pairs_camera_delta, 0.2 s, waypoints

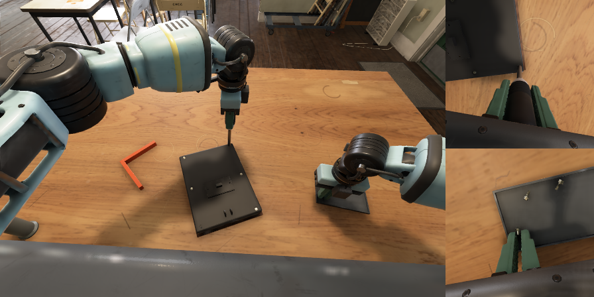R 305 138 567, 1 60 80, 97 18 -14, 7. L 20 -84 561, 0 59 81, 5 -81 59, 31. Base. Head 3 54. Camera 557, 0 -59 -81

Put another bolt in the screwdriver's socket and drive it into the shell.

R: position x=+0 y=+1 z=+1 grip=+1 | L: position x=+0 y=-1 z=-1 rotation rx=+0.1 ry=+0.0 rz=+0.0 grip=-30 | base forward=+0 left=+0 turn_left=+0.0
